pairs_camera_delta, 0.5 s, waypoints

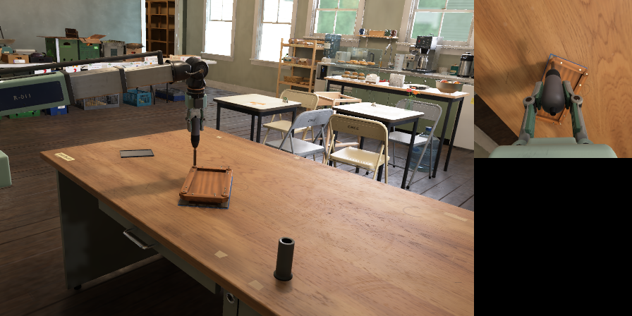R -160 -120 1524, -6 89 45, 93 -11 34, 34. Base. Camera 578, 6 -95 -31

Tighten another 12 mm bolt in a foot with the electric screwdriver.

position x=+0 y=-7 z=+20 rotation rx=-7.6 ry=+12.2 rz=+5.5 grip=-10
